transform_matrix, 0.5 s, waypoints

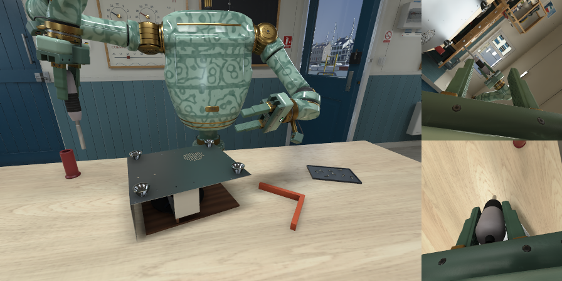R 436 -402 307, -4 -21 -98, -99 16 0, 31. L 501 29 231, 24 -97 -11, 61 6 79, 52. Base. Camera 980 -122 364, -93 13 -35, 14 99 -1
right matrix: -0.151 -0.988 -0.036 0.436 -0.966 0.155 -0.207 -0.402 0.210 0.003 -0.978 0.307; gripper: 0.031
left matrix: 0.758 0.608 0.235 0.501 0.250 0.062 -0.966 0.029 -0.602 0.792 -0.105 0.231; gripper: 0.052
base: 0.000 0.000 0.000

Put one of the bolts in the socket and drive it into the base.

right matrix: -0.147 -0.988 -0.036 0.435 -0.968 0.151 -0.202 -0.404 0.205 0.006 -0.979 0.307; gripper: 0.021
left matrix: 0.760 0.606 0.236 0.500 0.252 0.060 -0.966 0.027 -0.599 0.793 -0.108 0.233
